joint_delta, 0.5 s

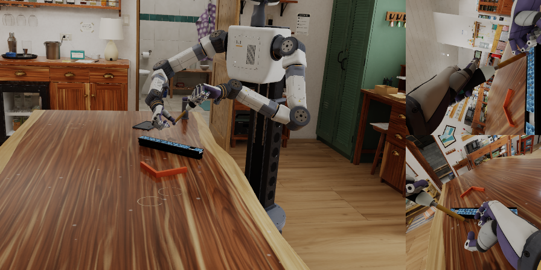R joints 50 41 -75 84 122 -22 1, 572 -46 87, -22 82 -53, 97 26 0, 21, tips 17 22 106, 17 72 108, 6 44 75, -10 40 66, -22 39 59. L joints 18 24 -41 120 -24 -49 10, 585 89 209, 81 22 -54, -54 65 -54, 0, tips 66 -96 78, 21 -32 80, 6 -26 64, -11 -25 55, -27 -28 49. Torso joints 704. Base. Camera 1831 1252 574, -72 -64 -28, -67 74 5

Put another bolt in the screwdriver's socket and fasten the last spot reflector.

R609343436331455428506501t500500501i500499500m500500500r500500500 L684433445403567201289500t498500502i500501495m500496497r500498496l500500499 T499
